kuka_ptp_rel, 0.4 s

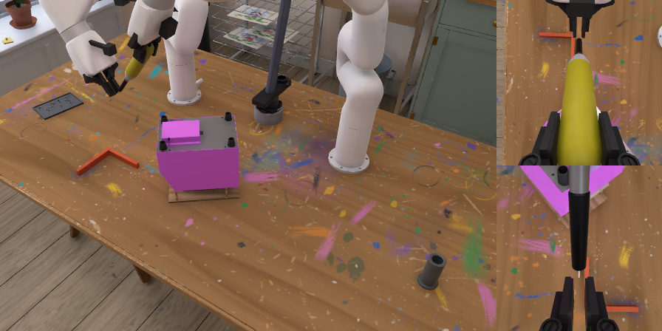R joints -32 -18 20 134 41 77 -118, 430 -263 257, 0 57 -82, 100 0 0, 10. L joints 48 5 -6 86 20 73 -49, 430 -101 416, -1 -41 -91, -100 -2 2, 34. Camera 1132 648 928, -63 -41 -66, -55 84 1

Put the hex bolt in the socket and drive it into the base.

R: PTP_REL {A1 -2.01, A2 2.14, A3 -1.01, A4 1.37, A5 -2.11, A6 -2.23, A7 3.65}
L: PTP_REL {A1 -0.90, A2 0.10, A3 -0.27, A4 -4.14, A5 -2.52, A6 4.92, A7 -5.74}
L: GRIP(0.0)
